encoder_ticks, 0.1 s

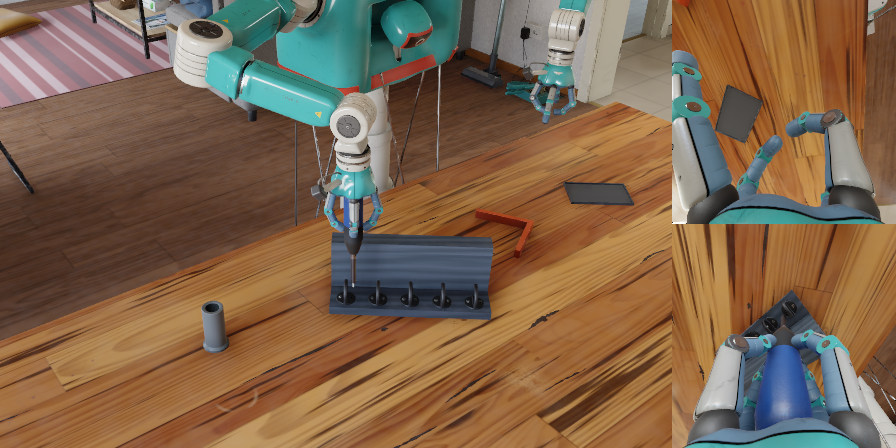R joints 47 84 -59 104 87 -75 -107, 408 -450 951, 0 1 -100, -75 66 0, 28, tips 0 -20 123, 20 0 122, 0 21 123, -21 0 122. L joints 85 73 -109 127 -102 50 -83, 351 275 928, 4 -11 -99, -91 -42 1, 10, tips 0 12 111, 96 0 108, 0 -12 111, -93 0 111. Torso joints 521. Base. Camera 1241 -1269 1702, -62 57 -54, 68 73 0
2586,3001,1373,3232,3041,1196,830,28,0,-20,123,20,0,122,0,21,123,-21,0,122,3018,2877,810,3491,890,2621,1104,10,0,12,111,96,0,108,0,-12,111,-93,0,111,521,0,0,2048

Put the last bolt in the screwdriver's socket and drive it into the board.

2584,2999,1347,3236,3030,1220,837,13,1,12,101,-21,-3,86,2,-21,88,19,-3,90,3033,2916,779,3481,915,2657,1048,10,0,12,111,96,0,108,0,-12,111,-97,0,108,523,0,0,2048
